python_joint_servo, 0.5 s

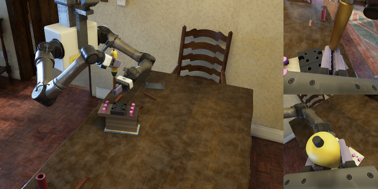R joints 69 39 -35 104 -75 76 -19, 526 -129 406, 15 87 -47, 98 -17 0, 35. L joints 66 20 -71 97 -83 29 -29, 523 -128 228, 8 -97 -24, -100 -9 0, 5. Torso joints 493. Base. Camera 1512 -1136 1046, -54 67 -51, 77 64 4
right.servo_j([1.208, 0.675, -0.606, 1.816, -1.309, 1.319, -0.335])
right.gripper.move(0.035)
left.servo_j([1.152, 0.343, -1.242, 1.685, -1.441, 0.510, -0.512])
left.gripper.move(0.005)
torso.move(0.493)
base.move(0.000, 0.000, 0.000)

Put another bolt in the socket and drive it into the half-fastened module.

right.servo_j([1.209, 0.675, -0.607, 1.815, -1.311, 1.320, -0.337])
right.gripper.move(0.020)
left.servo_j([1.157, 0.342, -1.239, 1.683, -1.439, 0.512, -0.510])
left.gripper.move(0.000)
